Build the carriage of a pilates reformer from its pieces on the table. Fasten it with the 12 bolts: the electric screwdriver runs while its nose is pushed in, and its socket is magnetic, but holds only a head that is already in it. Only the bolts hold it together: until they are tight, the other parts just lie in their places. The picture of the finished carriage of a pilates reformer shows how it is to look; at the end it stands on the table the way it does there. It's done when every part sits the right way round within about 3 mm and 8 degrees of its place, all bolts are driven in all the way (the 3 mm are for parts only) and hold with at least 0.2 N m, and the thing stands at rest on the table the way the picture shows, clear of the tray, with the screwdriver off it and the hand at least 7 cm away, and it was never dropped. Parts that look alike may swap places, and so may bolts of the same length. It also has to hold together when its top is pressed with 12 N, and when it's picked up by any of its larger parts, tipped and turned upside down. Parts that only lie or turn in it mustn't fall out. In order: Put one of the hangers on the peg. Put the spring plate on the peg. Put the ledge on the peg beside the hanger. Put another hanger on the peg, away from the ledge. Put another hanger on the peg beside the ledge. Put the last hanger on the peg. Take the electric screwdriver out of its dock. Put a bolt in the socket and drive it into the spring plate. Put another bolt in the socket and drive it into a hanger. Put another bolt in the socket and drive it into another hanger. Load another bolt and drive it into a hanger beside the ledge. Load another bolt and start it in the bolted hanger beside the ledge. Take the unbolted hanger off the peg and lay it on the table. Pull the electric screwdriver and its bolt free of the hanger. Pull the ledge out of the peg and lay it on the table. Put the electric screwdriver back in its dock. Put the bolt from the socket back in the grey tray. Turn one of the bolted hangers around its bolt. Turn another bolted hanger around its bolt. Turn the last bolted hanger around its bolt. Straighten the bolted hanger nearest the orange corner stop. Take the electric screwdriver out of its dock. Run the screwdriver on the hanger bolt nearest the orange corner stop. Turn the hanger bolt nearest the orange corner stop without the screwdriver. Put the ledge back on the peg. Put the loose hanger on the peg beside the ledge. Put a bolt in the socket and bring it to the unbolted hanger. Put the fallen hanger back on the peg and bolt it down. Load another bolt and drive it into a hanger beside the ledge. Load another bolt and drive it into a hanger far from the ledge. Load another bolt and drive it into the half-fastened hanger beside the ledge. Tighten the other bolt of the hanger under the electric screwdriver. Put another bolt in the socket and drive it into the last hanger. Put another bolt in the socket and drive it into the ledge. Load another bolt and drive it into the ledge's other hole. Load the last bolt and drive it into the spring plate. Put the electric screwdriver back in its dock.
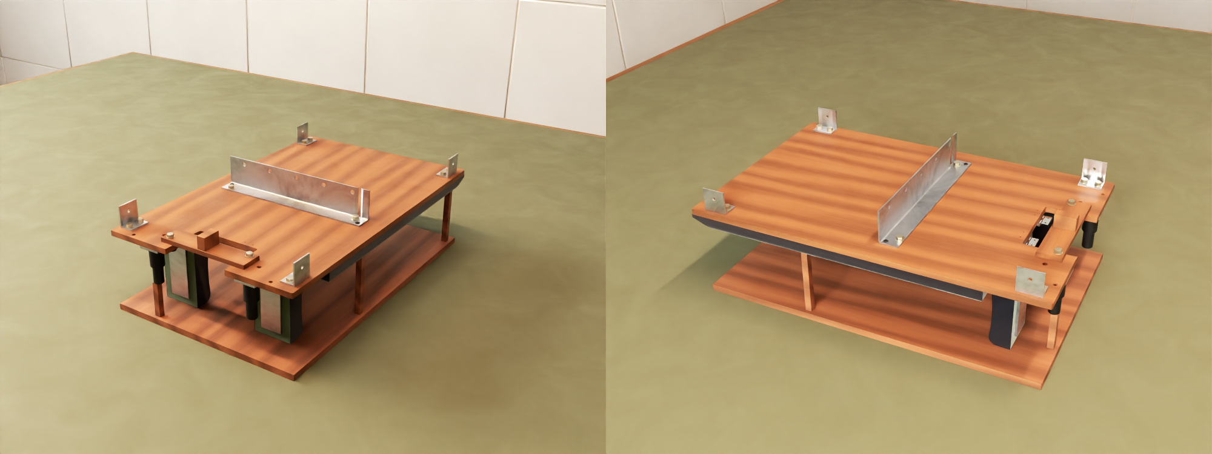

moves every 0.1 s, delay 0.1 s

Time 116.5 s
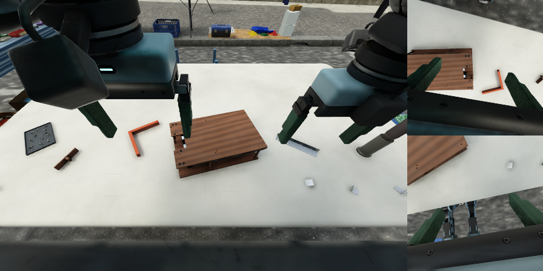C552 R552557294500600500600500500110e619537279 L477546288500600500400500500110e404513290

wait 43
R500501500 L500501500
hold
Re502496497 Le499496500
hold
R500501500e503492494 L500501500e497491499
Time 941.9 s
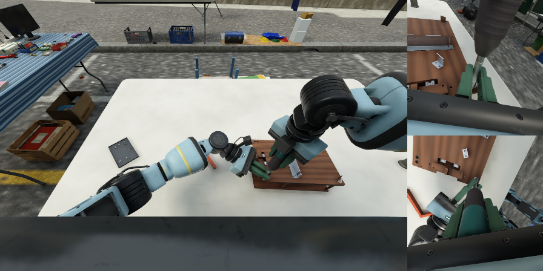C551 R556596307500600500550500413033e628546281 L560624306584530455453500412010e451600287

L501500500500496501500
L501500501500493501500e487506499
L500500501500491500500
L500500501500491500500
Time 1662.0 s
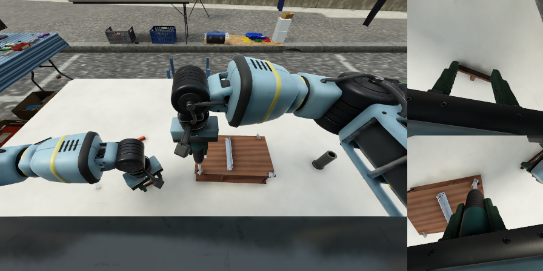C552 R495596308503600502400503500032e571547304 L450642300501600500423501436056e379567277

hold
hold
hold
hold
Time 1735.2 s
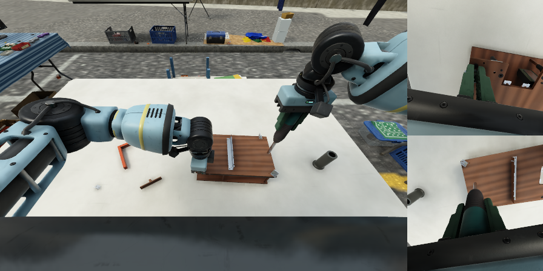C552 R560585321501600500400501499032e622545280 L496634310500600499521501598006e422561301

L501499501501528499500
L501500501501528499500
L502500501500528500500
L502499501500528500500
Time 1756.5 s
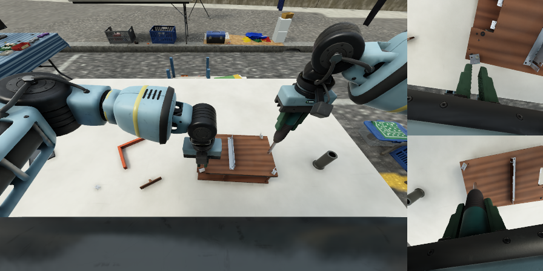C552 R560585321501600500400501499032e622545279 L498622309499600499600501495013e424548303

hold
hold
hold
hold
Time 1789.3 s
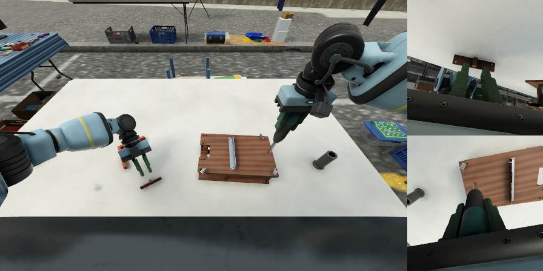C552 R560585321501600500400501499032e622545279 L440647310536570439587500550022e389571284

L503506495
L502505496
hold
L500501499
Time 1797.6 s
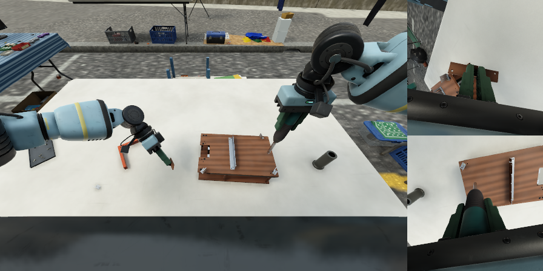C552 R560586321501600500400501499032e622545280 L466632317554574460455565561007e389558288

L515494507484469511500e504489505
L515493507484469510500
L515494507484469509500
L515493507483468508500e505488504
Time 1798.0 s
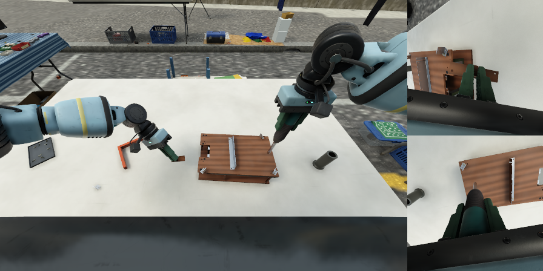C552 R560585321501600500400501499032e622545279 L474629320560574470424565510007e390553289

L515493507482469508500
L515493507482469507500e504494503
L515494507482469506500
L516493508482469506500e504496503
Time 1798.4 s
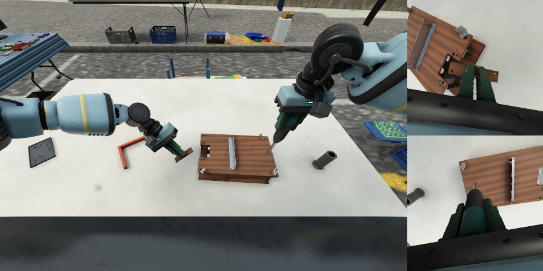C552 R560586321501600500400501499032e622545280 L479627323564574477424554464007e392550291

L517492508481469505500
L517493508480469504500e505498503
L517492509480470503500
L518492509480470502500e507497504
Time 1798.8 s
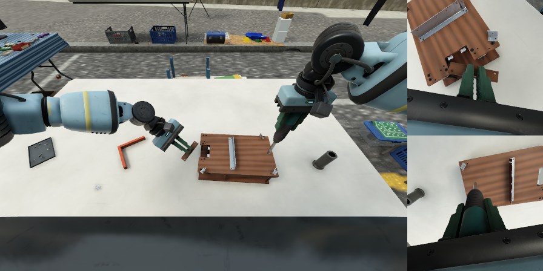C552 R560585321501600500400501499032e622545280 L488623327568572487452529417007e395548293

L520492509481470502500e509496505
L522493509481472501500
L521496509484476500500e513499507
L518503509487482500500
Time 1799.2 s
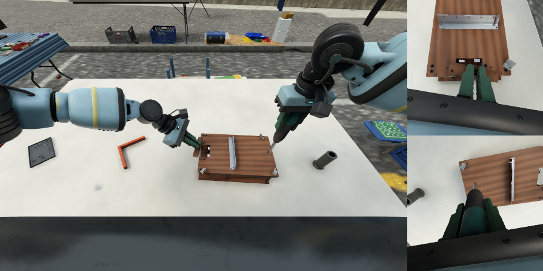C552 R560585321501600500400501499032e622545280 L496621330570571494484507402007e400546296

L512507506492489500500
L506508503497495500500
L501507500
L499505500
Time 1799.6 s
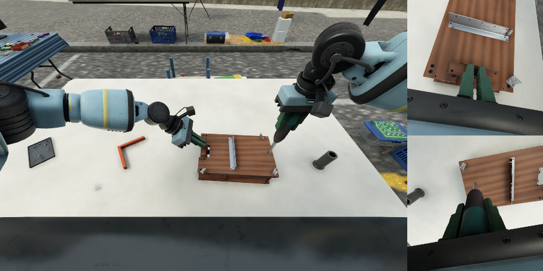C552 R560585321501600500400501499032e622545279 L499624332571571496494500400007e403548297

hold
hold
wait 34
L500502499
L500504499
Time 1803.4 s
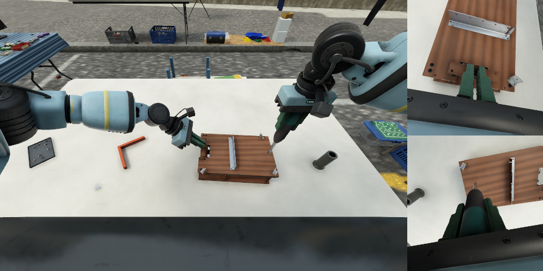C552 R560585321501600500400501499032e622545279 L499625332571571496494500400007e403549297

L501508499500500499500
L501510500
L500511500500500499500
L500509500500500499500
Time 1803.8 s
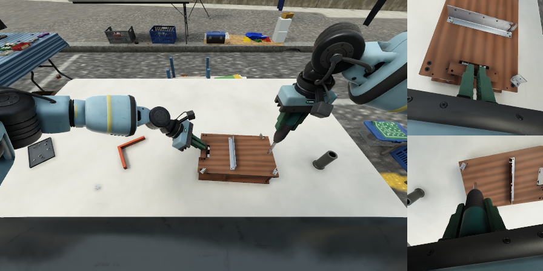C552 R560585321501600500400501499032e622545279 L499629332572570496494500400007e404552297

L500507500
L500504500
L500502499
hold
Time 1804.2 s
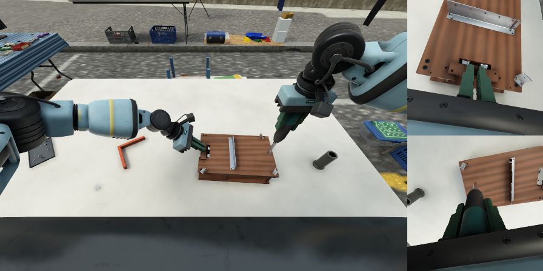C552 R560585321501600500400501499032e622545279 L499630332572569496494500400007e404554297

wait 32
L500501500
hold
L500502500
L500502500499500500500
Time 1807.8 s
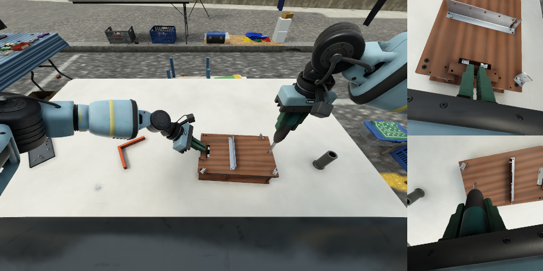C552 R560585321501600500400501499032e622545279 L499631332572570496494500400007e404555297

hold
hold
L500501500
hold
L500501500
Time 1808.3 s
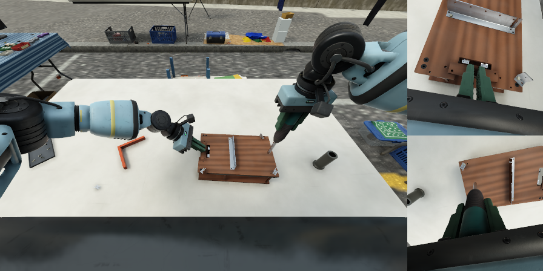C552 R560585321501600500400501499032e622545279 L499631332572569495494499400007e404555297

L500500500
hold
hold
hold
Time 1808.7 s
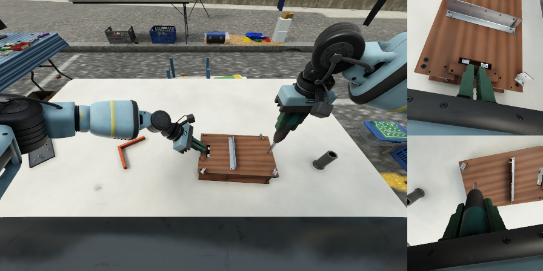C552 R560585321501600500400501499032e622545279 L499631332572569495494499400007e404555297

hold
hold
hold
hold
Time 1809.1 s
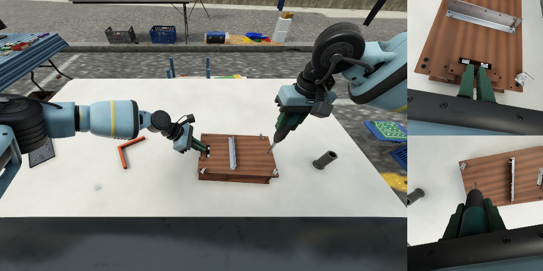C552 R560585321501600500400501499032e622545279 L499631332572569495494499400007e404555297

hold
hold
hold
hold
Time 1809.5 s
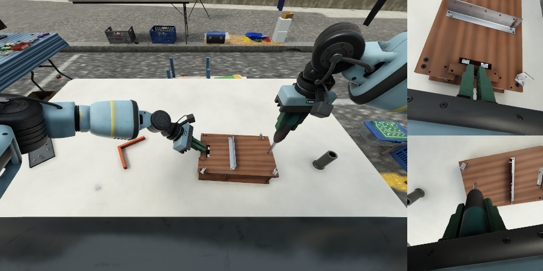C552 R560585321501600500400501499032e622545279 L499631332572569495494499400007e404555297

hold
hold
hold
hold
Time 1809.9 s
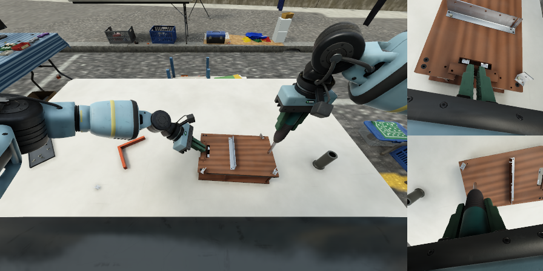C552 R560585321501600500400501499032e622545279 L499631332572569495494499400007e404555297

hold
hold
hold
hold
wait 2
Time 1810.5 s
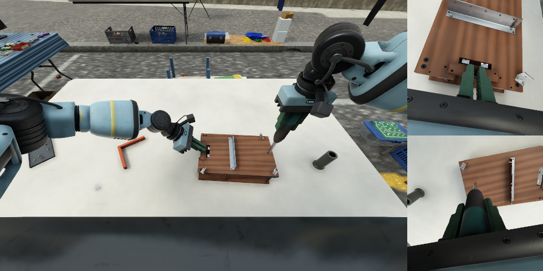C552 R560585321501600500400501499032e622545279 L499631332572569495494499400007e404555297

hold
hold
hold
hold
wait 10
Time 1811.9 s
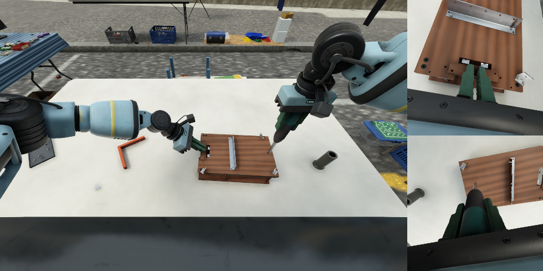C552 R560585321501600500400501499032e622545279 L499631332572569495494499400007e404555297

hold
hold
hold
hold
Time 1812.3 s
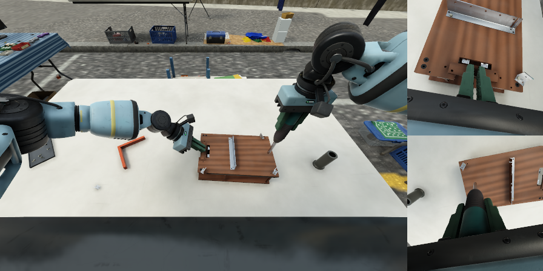C552 R560585321501600500400501499032e622545279 L499631332572569495494499400007e404555297

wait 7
L500500500500500500515
hold
hold
hold
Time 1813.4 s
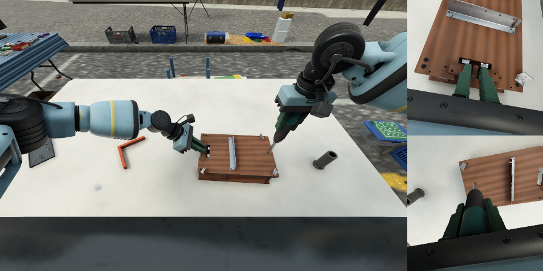C552 R560585321501600500400501499032e622545279 L499631332572569495494499400022e404555297

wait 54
L499499500
L498498500
L496496500
L492492500
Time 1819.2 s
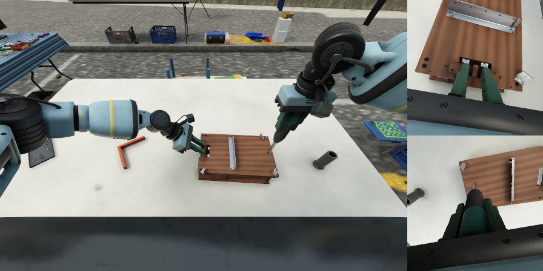C552 R560585321501600500400501499032e622545279 L498631332572569495494499400022e403555296

L488488501
L487486501
L488488500
L492492500
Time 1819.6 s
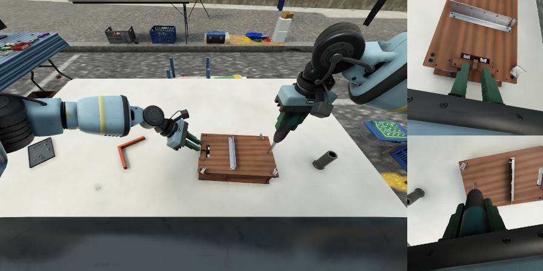C552 R560585321501600500400501499032e622545279 L493625332572569495494499400022e398552294

L496496500
L498498501
L498498501
hold
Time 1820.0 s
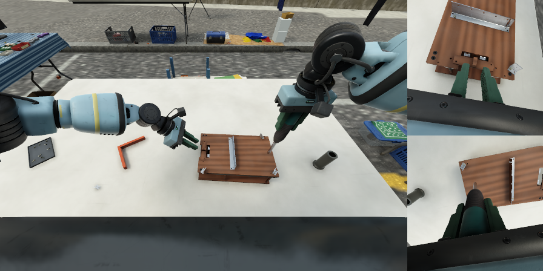C552 R560585321501600500400501499032e622545279 L492624332572570495494499400022e397551294

hold
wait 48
R502499500 L499499499
R506501502 L497496498
R514503505 L492495497500500500534
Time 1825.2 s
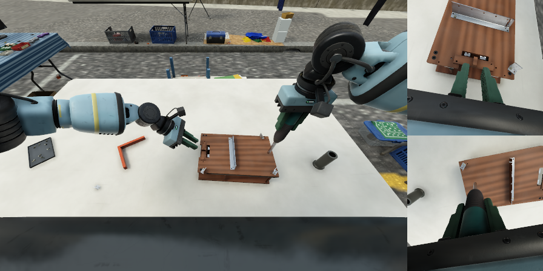C552 R560585321501600500400501499032e623545279 L491624332572569495494499400022e396550293

R524506508 L482496493
R530509510 L472499489
R532511511 L463502486e471496480
R528511510 L456504484
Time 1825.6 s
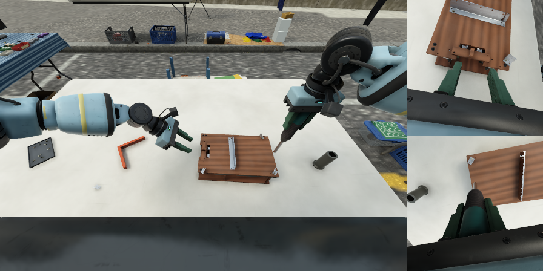C552 R572590326501600500400501499032e627547274 L480623328572570495494499400056e387549288

R518510506 L452505482
R508508503 L451507480
R502503501 L452506480
L453506481501501501500
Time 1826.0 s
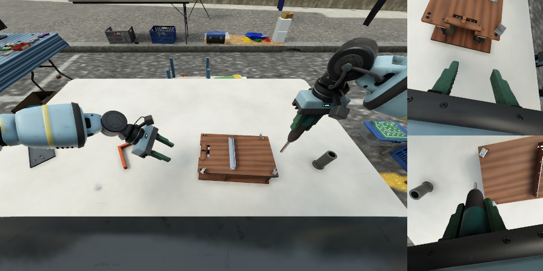C552 R577593328501600500400501499032e629549272 L462625321572569496495499400056e372551274

L453507481e475499468
R500499500 L455506482504505502500
L460506484512513505500
L463505487518520508500
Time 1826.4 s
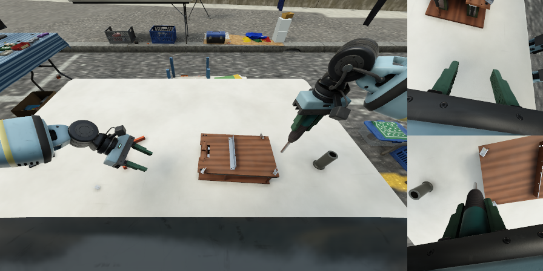C552 R578593327501600500400501499032e629549271 L442627312570571496489505401056e363550260

L466506488520523510500
L469506489520524510500
L470505490519526510500
L471504490518527511500e495494486
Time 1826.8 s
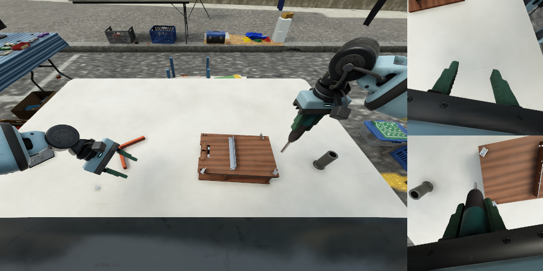C552 R578593327501600500400501499032e629548271 L426630307556583497450531419056e359549251

L472504491517528511500
L474504491516529511500
L473506490514530511500
L473503492513530511500
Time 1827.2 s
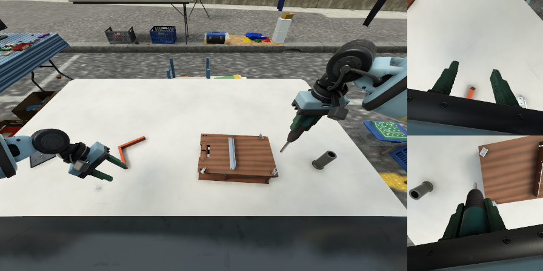C552 R579593328501600499400501500032e629547271 L417631305542591497420536452056e357547247

L474503491512530511500
L473504491511531511500
L472504491509531511500
L472504490508532511500
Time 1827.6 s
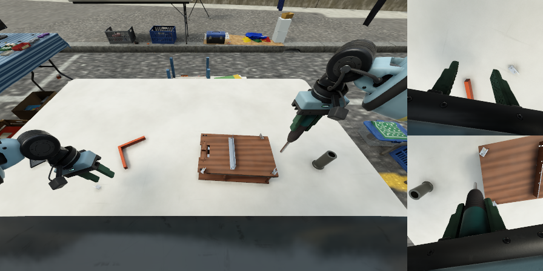C552 R578594328501600500400501499032e629549272 L404634300526597498403526499056e355548240

L471504490507532511500
L469504489505530511500
L468506489503529511500
L470510490502525509500
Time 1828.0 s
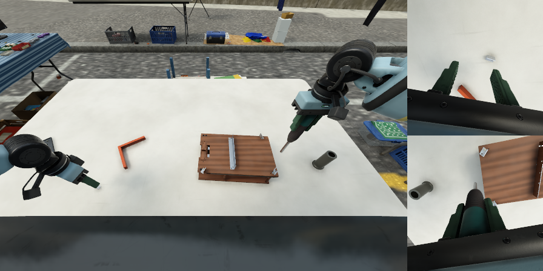C552 R578594328501600500400501499032e629549272 L390636295507600499413506549056e354549233

L477516493501518506500
L485518495501510504500
L494514498
L499508499
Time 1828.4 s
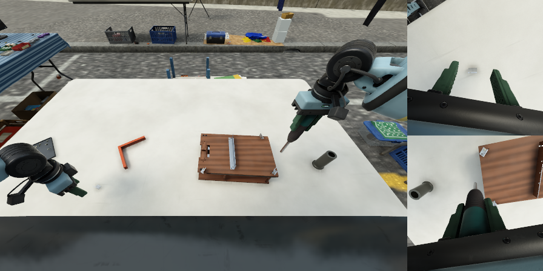C552 R578592328501600500400501500032e629547271 L384641294500600500424500564056e354548233

L500504500500500500500
L500502500
L500501500
hold
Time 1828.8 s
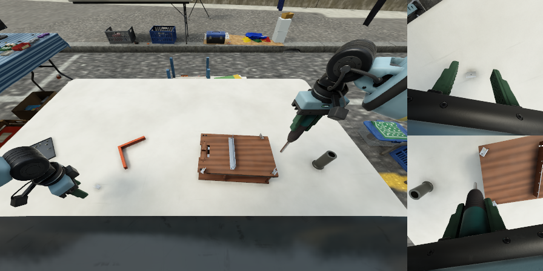C552 R578594328501600500400501499032e629549272 L383644293500600500423500564056e354550233

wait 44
R500500500
R499501500
R499502500
R499504500
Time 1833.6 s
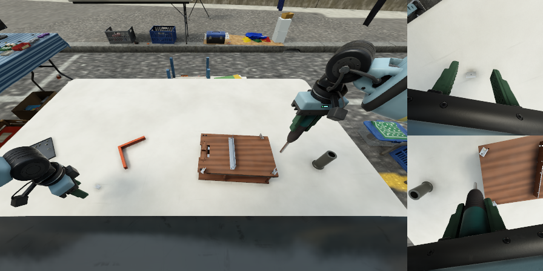C552 R577595328501600500400501499032e629549272 L383644293500600500423500564056e354550233

R499506500
R498508500
R498509500
R498509499
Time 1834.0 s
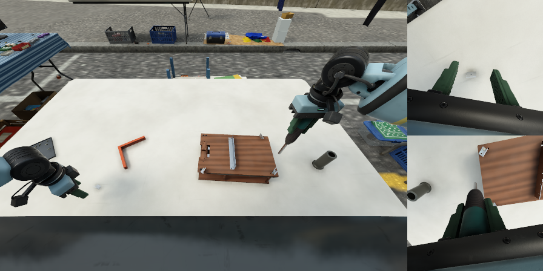C552 R577598328501600500400501499032e629551272 L383644293500600500423500564056e354550233

R497509499
R496508500
R494505501
R491502501
